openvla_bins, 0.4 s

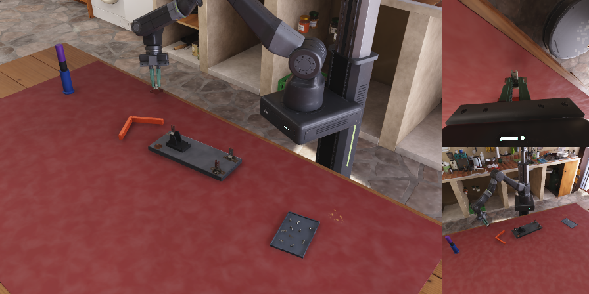R -262 -255 1904, 5 97 22, 100 -4 -3, 12. Base. Camera 971, 0 -81 -59

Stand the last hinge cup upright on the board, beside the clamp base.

127 125 122 213 150 119 1 128 128 128
